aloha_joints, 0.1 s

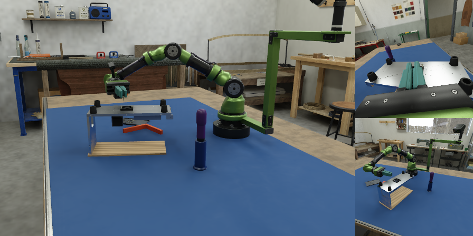R joints 28 55 4 66 16 138 2, 493 -26 216, -1 100 -9, 100 1 1, 6. Camera 768 1223 473, -36 -89 -27, -93 38 1
[0.490, 0.963, 0.065, 1.145, 0.278, 2.414, 0.043, 0.07]

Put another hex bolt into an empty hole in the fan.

[0.465, 1.011, 0.080, 1.140, 0.356, 2.406, 0.044, 0.06]
